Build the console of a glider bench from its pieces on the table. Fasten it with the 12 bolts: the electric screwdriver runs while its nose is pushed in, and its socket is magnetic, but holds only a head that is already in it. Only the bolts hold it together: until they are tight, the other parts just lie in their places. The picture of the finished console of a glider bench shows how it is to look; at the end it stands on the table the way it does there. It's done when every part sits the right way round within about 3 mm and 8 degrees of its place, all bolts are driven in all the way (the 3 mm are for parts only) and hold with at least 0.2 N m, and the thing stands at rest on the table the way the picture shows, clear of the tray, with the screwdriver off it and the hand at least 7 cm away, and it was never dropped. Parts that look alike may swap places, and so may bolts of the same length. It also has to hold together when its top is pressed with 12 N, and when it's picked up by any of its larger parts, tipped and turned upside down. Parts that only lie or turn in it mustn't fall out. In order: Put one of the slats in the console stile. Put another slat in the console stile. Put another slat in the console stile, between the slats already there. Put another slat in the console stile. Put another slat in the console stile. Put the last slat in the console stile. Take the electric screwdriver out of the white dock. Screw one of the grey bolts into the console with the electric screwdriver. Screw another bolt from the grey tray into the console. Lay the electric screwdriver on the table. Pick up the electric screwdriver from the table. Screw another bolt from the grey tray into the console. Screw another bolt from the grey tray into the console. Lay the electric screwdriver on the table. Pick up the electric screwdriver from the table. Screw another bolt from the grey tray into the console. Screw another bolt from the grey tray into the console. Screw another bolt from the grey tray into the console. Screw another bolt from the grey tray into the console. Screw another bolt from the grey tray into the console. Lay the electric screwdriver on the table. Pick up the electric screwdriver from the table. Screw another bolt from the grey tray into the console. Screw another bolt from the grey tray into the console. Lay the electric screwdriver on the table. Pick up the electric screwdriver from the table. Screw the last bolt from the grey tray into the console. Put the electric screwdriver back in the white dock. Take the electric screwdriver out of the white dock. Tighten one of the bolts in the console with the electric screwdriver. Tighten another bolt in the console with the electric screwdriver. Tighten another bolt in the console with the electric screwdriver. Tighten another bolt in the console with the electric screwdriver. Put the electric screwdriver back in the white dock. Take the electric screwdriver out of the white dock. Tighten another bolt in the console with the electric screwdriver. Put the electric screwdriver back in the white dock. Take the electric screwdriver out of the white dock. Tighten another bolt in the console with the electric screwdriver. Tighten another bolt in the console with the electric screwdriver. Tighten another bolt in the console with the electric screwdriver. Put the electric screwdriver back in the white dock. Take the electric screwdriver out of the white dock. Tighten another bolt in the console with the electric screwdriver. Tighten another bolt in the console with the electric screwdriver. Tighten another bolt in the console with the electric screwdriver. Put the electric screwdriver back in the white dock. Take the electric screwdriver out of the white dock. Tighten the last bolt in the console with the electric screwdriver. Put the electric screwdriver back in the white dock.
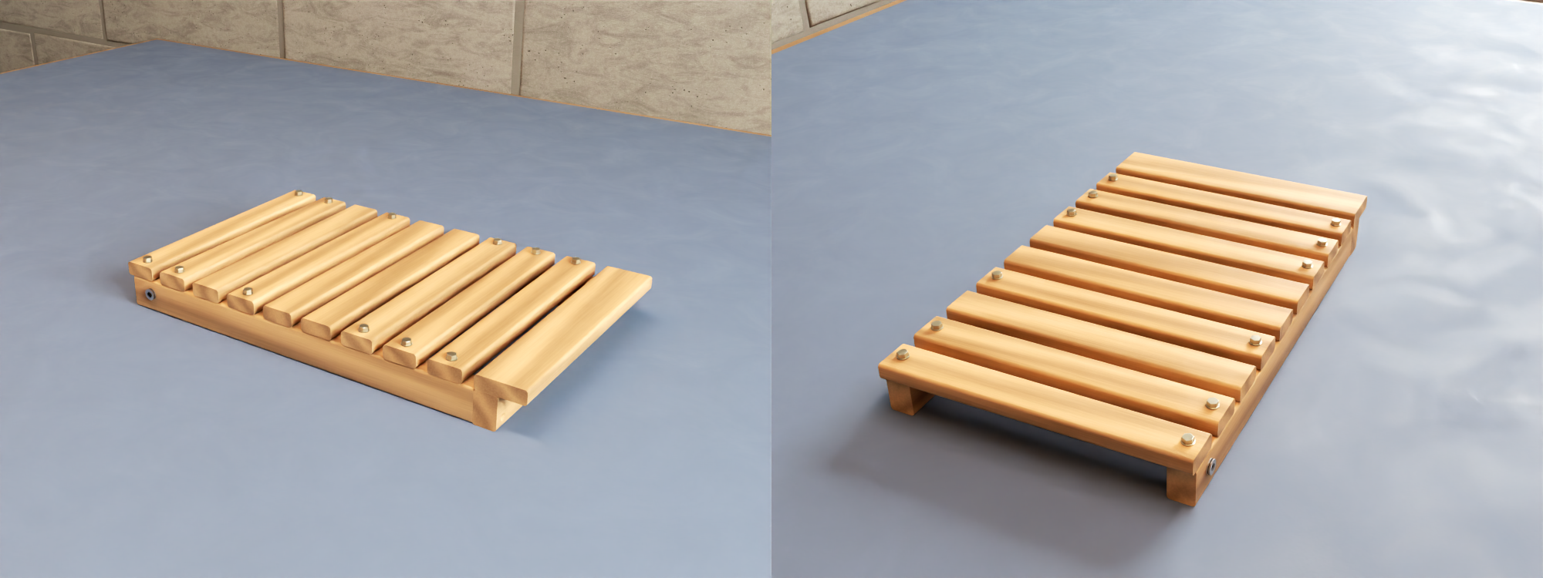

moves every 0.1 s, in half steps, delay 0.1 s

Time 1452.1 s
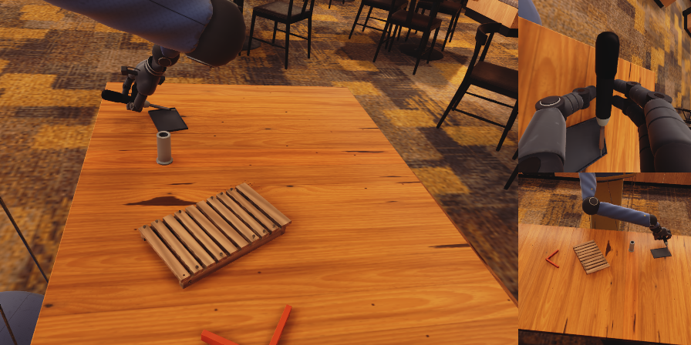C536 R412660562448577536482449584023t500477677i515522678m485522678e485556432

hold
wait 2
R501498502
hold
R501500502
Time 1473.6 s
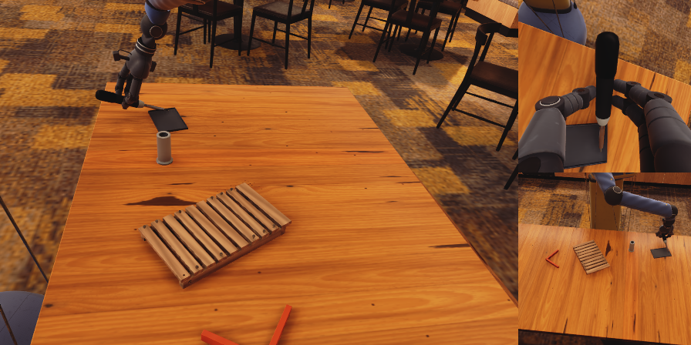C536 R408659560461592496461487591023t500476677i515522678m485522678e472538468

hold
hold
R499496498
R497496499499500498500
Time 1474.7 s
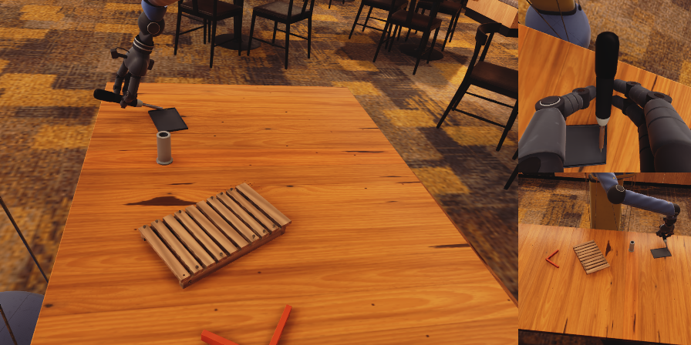C536 R407658560462592494460489591023t500476677i515522678m485522678e471537469

hold
hold
hold
hold
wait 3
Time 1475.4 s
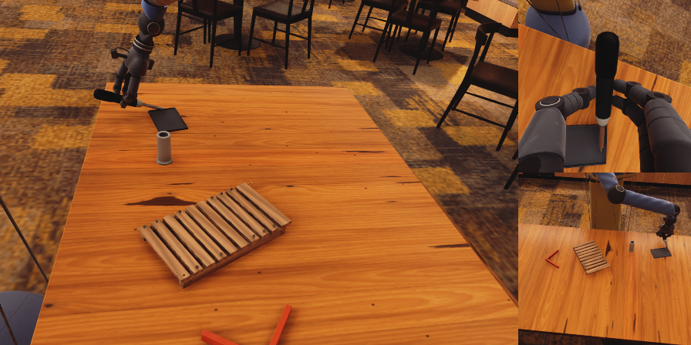C536 R407658560462592494460489591023t500476677i515522678m485522678e471537469

hold
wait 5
R500484500
R499464498e508478499
R502438490501504502500
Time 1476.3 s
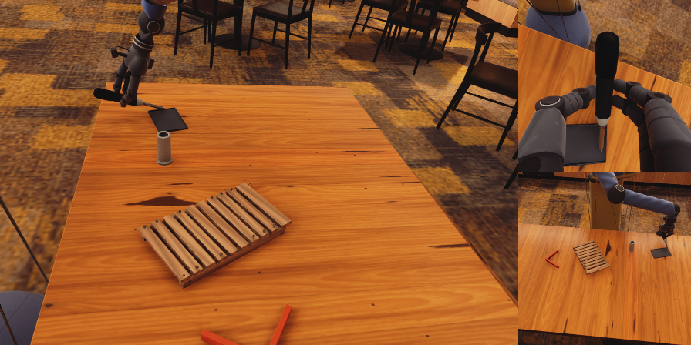C536 R407655560462592494460489591023t500476677i515522678m485522678e472535469

R508416477503506501500
R515406463503508503500e552458443
R516406456504510505500
R522422445507514506500
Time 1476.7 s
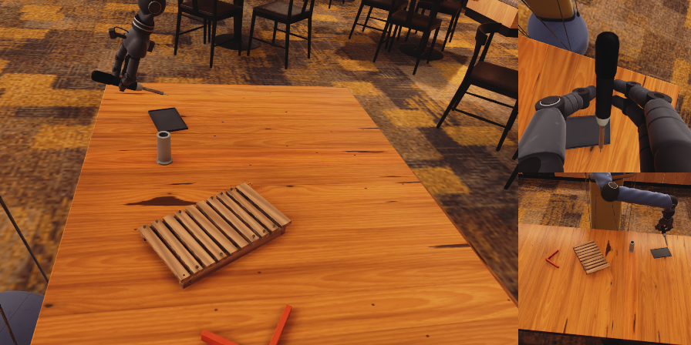C536 R410636553461592500466486593023t500476677i515522678m485522678e483527457

R526442434508518508500
R531462424508520509500e559508377
R533480419508520509500
R532490417508520509500
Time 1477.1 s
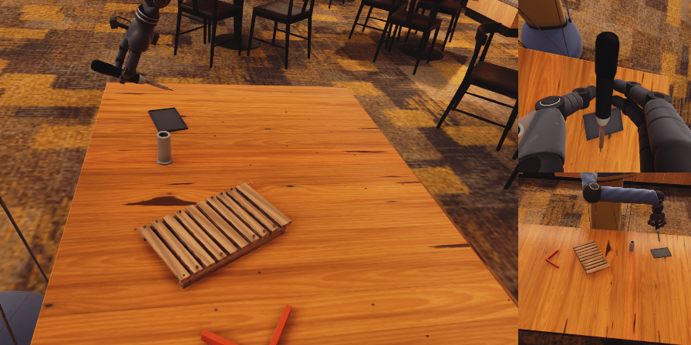C536 R416628540457590511479479595023t500476677i515522678m485522678e493527437

R530490418509520511500
R533490419507520512500e525522355
R532492417507520512500
R533490419508520514500
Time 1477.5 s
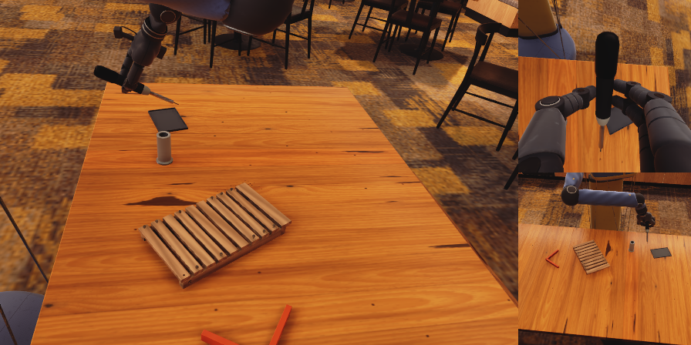C536 R424626522453585524496471596023t500476677i515522678m485522678e501532406

R534488416508520514500e502516347
R535486418508520514500
R533484419509518516500e485504352
R533484419509518516500
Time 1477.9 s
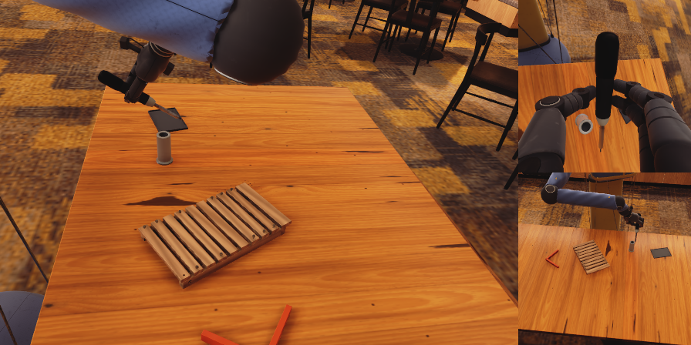C536 R433623501449577538516465592023t500476677i515522678m485522678e500536365

R531486419509518516500
R533486419507518517500
R535482418507516517500e460486369
R533484419508516518500
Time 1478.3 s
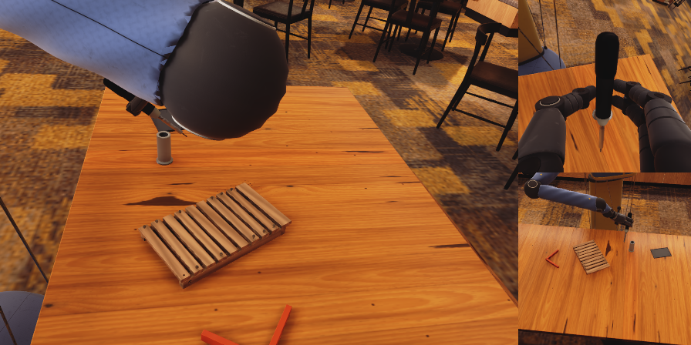C536 R440620483446568550533463587023t500476677i515522678m485522678e492535335

R532482421508516518500
R533484419508516518500
R534484421508514518500e447474396
R533486419507514521500
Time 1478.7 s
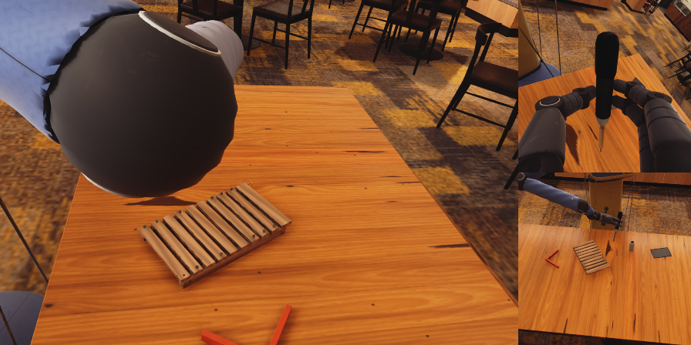C536 R447617467445559559546463581023t500476677i515522678m485522678e484532316

R534488421507514521500
R535492418507514521500
R535496418507512521500
R534502421507512521500
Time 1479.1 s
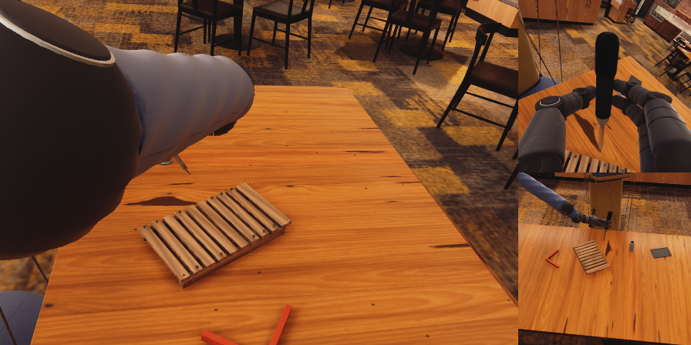C536 R455615449443547568560467573023t500476677i515522678m485522678e472527297

R532508421507512521500
R531510419507510521500
R533510419508510523500e471484467
R533508419508510523500
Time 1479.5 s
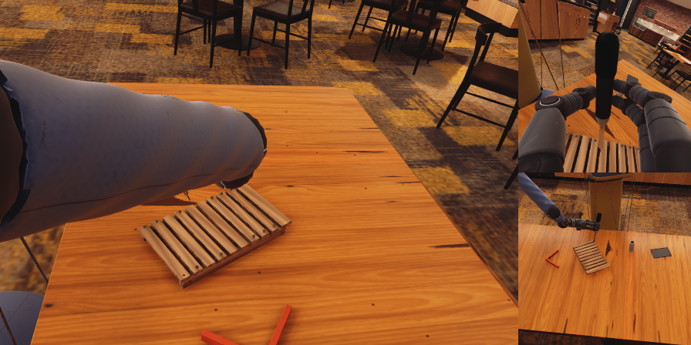C536 R463617431443534575571474566023t500476677i515522678m485522678e463523285

R533504419508508523500
R532500417508508523500
R533496419506508524500
R531498419506506524500
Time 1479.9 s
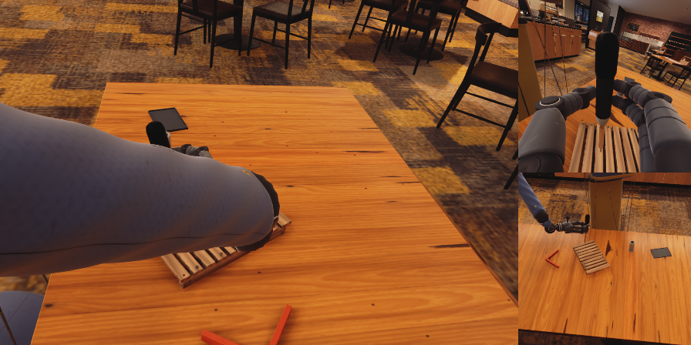C536 R472617411443518580579486559023t500476677i515522678m485522678e455520278

R532502421508506523500
R531510424508504523500
R529522429507504521500
R522530449505502517500
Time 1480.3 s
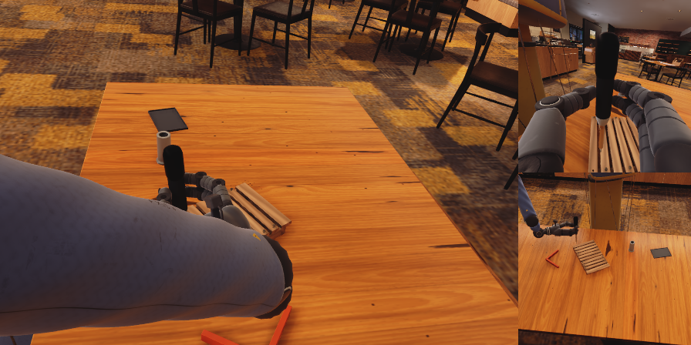C536 R478619395444506583583495556023t500477677i515522678m485522678e453520276

R509532475
R500522496502500504500
R497508503
hold
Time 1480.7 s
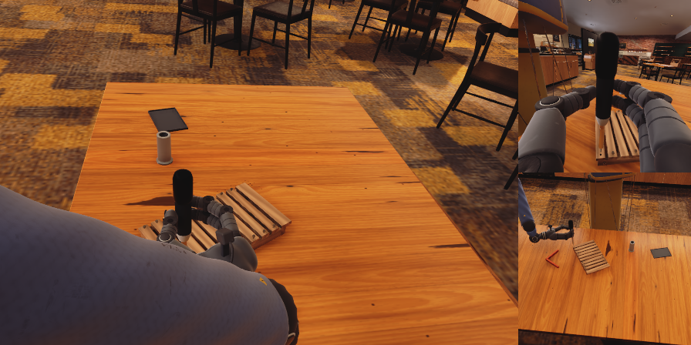C536 R481625389445500583583500555023t500477677i515522678m485522678e454526278

hold
hold
hold
hold
hold
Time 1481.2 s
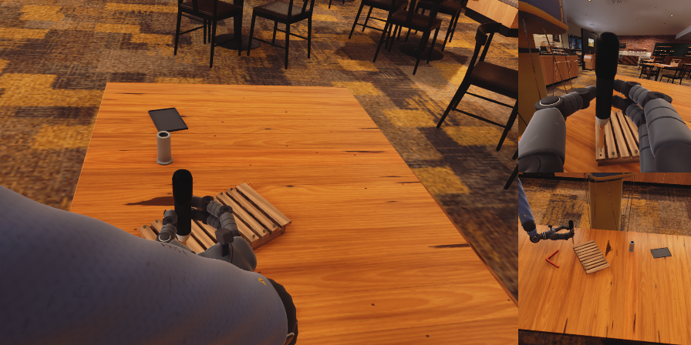C536 R481625390445500583583500555023t500477677i515522678m485522678e454526278

hold
hold
hold
hold
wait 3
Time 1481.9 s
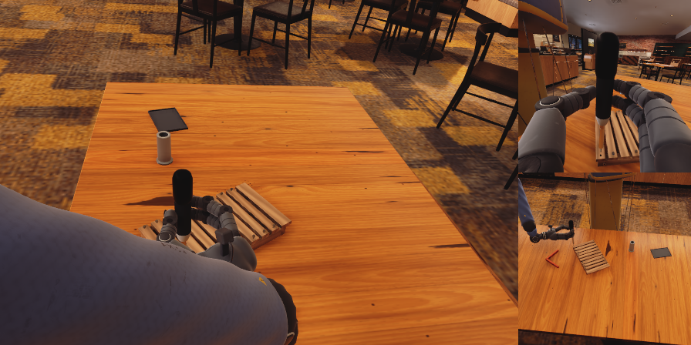C536 R481625390445500583583500555023t500477677i515522678m485522678e454526278

hold
hold
hold
hold
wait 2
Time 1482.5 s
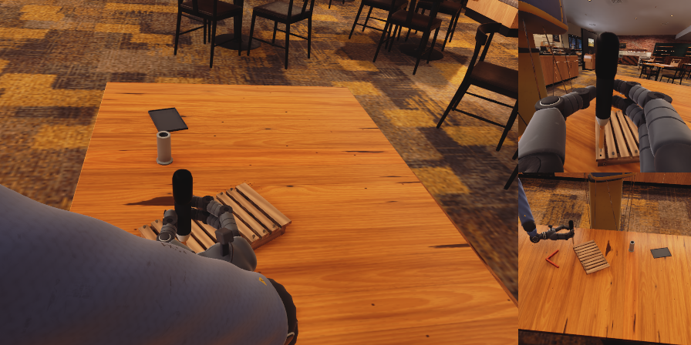C536 R481625390445500583583500555023t500477677i515522678m485522678e454526278

hold
hold
hold
hold
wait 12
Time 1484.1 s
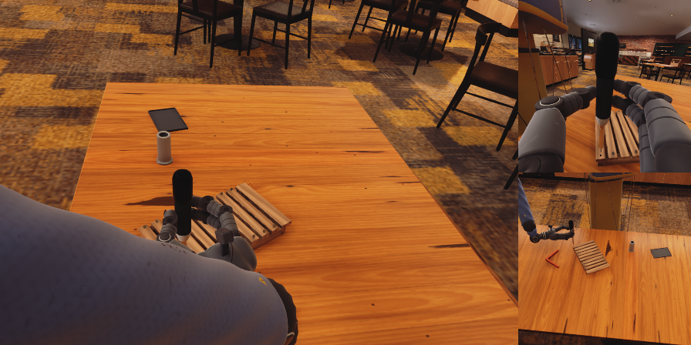C536 R481625390445500583583500555023t500477677i515522678m485522678e454526278

hold
hold
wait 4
R496506502
R496516502
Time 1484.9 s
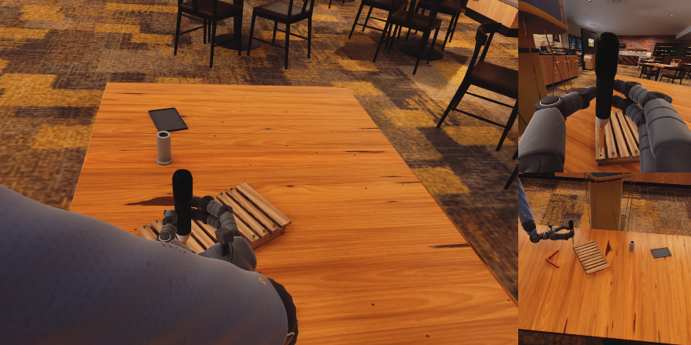C536 R481626390445500583583500555023t500477677i515522678m485522678e455526279

R496512502
R498502501
R498496501499500498500
hold
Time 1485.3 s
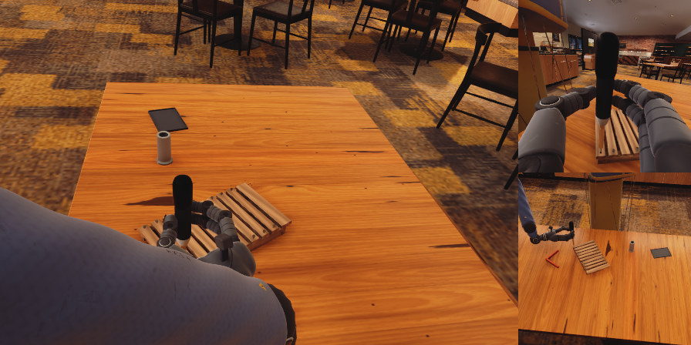C536 R481628390445500583583500555023t500477677i515522678m485522678e455528280

hold
hold
R496498502
R496500502t500523490
R496502502
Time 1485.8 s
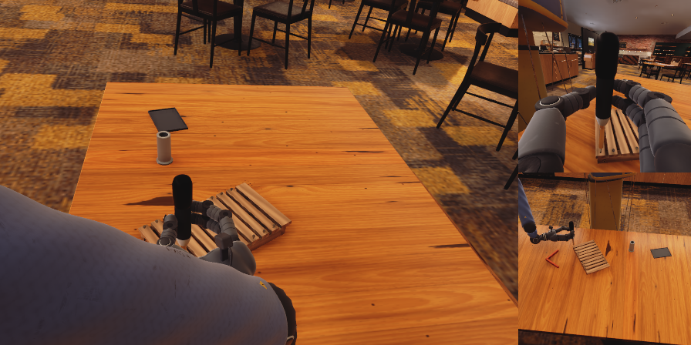C536 R481628390445501583583499555023t500477677i515522678m485522678e455528280

R496502502
R496502502
hold
hold
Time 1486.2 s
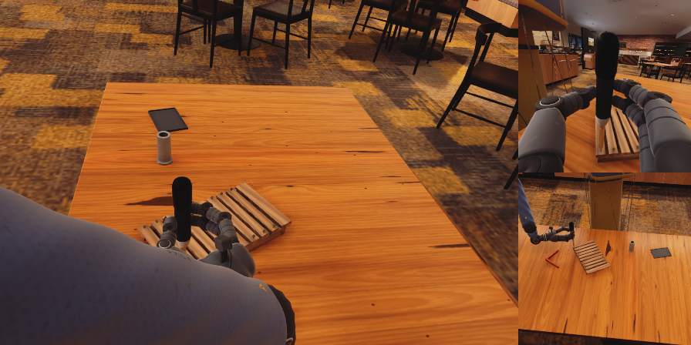C536 R481630390445501583583499555023t500477676i515522678m485522678e456528280

hold
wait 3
R498500501
R498504501
R496506502
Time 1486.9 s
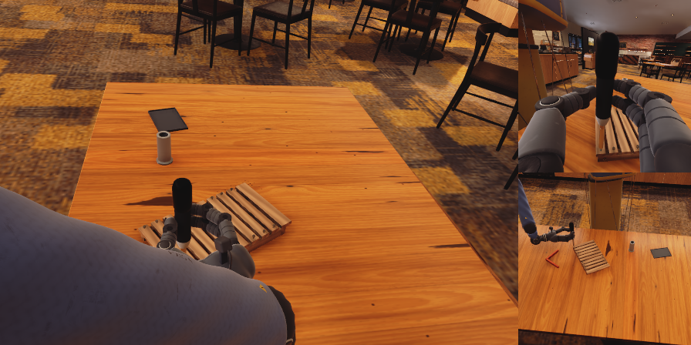C536 R481630390445501583583499555023t500477676i515522678m485522678e456529280

R496504500
R497502499
R498498501
hold
